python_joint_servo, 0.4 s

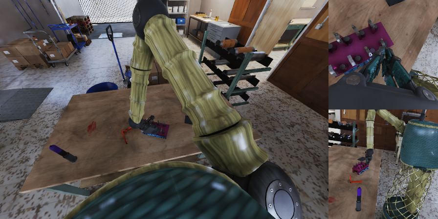R joints 121 -1 19 122 -83 -48 0, 551 -187 898, 1 -53 -85, -100 -7 3, 6. Torso joints 771. Base. Head -27 47. Camera 122 -36 1619, 61 -31 -73, -45 -89 0
arm.servo_j([2.109, -0.017, 0.336, 2.127, -1.443, -0.840, -0.005])
arm.gripper.move(0.006)
torso.move(0.771)
base.move(0.000, 0.000, 0.000)
head.move(-0.471, 0.819)

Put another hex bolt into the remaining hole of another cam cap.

arm.servo_j([2.102, -0.023, 0.330, 2.125, -1.456, -0.832, 0.021])
arm.gripper.move(0.004)
